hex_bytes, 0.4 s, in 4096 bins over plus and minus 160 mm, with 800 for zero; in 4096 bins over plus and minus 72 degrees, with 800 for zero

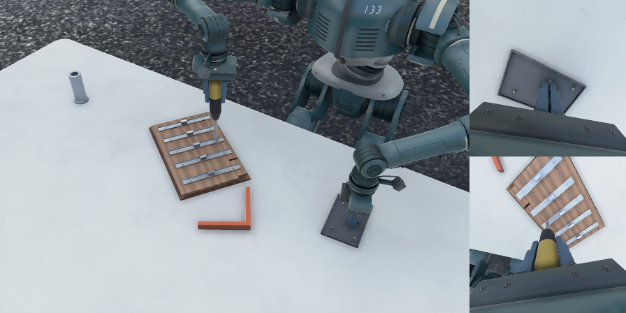R -49 754 1040, -1 100 0, -100 -1 5, 33. L 304 917 742, 0 100 -1, -22 -1 -98, 2. Base. Camera 1692, 0 68 73, 100 -1 0

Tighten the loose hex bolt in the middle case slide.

7F4804812800800800FF5800800800800800800FFF800800800
